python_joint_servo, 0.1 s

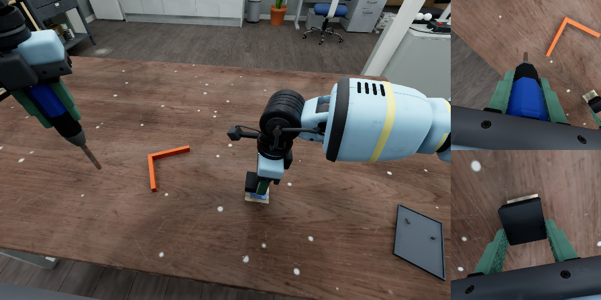R joints 122 19 -103 95 -88 75 -14, 502 -40 834, 1 5 -100, 100 -1 1, 51. L joints 136 64 -81 112 -74 109 -93, 441 330 1047, 0 0 -100, 58 -81 0, 33. Torso joints 367. Base. Head 8 48. Camera 206 11 1266, 66 9 -74, 14 -99 0
right.servo_j([2.136, 0.336, -1.791, 1.659, -1.542, 1.312, -0.245])
right.gripper.move(0.051)
left.servo_j([2.372, 1.110, -1.418, 1.950, -1.297, 1.895, -1.624])
left.gripper.move(0.033)
torso.move(0.367)
base.move(0.000, 0.000, 0.000)
head.move(0.138, 0.839)

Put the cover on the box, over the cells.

right.servo_j([2.132, 0.336, -1.793, 1.658, -1.546, 1.309, -0.244])
right.gripper.move(0.041)
left.servo_j([2.374, 1.109, -1.416, 1.950, -1.295, 1.897, -1.623])
left.gripper.move(0.000)
